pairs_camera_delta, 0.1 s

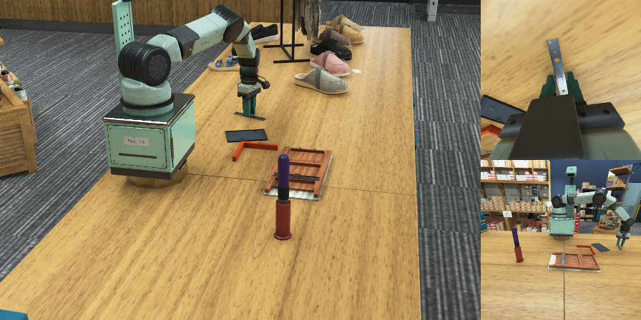R 35 -189 2473, 1 90 43, 56 -36 75, 26. Camera 901, -1 -90 -43

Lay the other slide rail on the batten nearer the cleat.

position x=+0 y=+0 z=+0 rotation rx=+0.3 ry=+0.2 rz=+0.1
